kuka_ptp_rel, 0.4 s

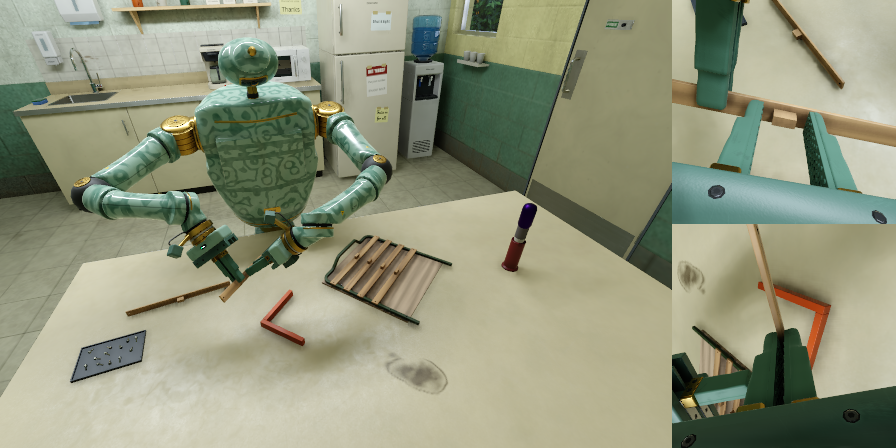R joints 84 46 -78 110 -132 64 68, 574 -114 159, 45 45 -77, -20 -79 -58, 3. L joints 86 18 -84 73 142 -65 113, 533 -71 149, -20 -79 -59, -87 41 -26, 34. Torso joints 257. Base. Camera 1198 -11 692, -81 19 -55, 25 97 -3

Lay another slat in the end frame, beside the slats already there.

R: GRIP(4.1)
L: PTP_REL {A1 -0.45, A2 -0.36, A3 0.30, A4 -0.57, A5 0.30, A6 -0.09, A7 -0.45}
L: GRIP(27.9)
